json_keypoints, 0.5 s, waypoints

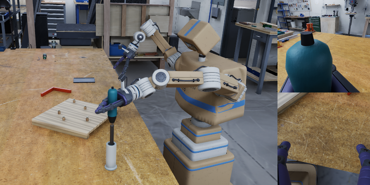R 428 -318 923, 53 0 -85, 0 -100 0, 126, tips 0 -75 146, 0 74 147. L 776 409 1026, 94 34 -8, 34 -94 1, 0, tips 0 -23 143, 0 -30 157. Base. Camera 1033 1320 1440, -39 -85 -35, -92 40 5
{"right": {"points": [364.2, -317.6, 1024.5, 428.1, -244.5, 922.9, 428.0, -390.6, 922.8], "thumb": [0.0, -74.5, 146.1], "index": [0.0, 73.9, 146.7]}, "left": {"points": [663.9, 367.9, 1035.9, 779.6, 399.6, 1026.0, 772.7, 418.4, 1025.8], "thumb": [0.0, -22.9, 143.1], "index": [0.0, -30.0, 157.4]}, "base": [0.0, 0.0, 0.000]}

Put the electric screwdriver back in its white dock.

{"right": {"points": [364.4, -317.6, 1024.5, 428.2, -244.5, 922.8, 428.1, -390.6, 922.8], "thumb": [0.0, -73.8, 146.1], "index": [0.0, 74.4, 146.8]}, "left": {"points": [664.4, 368.3, 1025.4, 780.1, 400.0, 1014.7, 773.2, 418.8, 1014.5], "thumb": [6.0, -56.9, 110.2], "index": [-6.0, 27.0, 138.4]}}
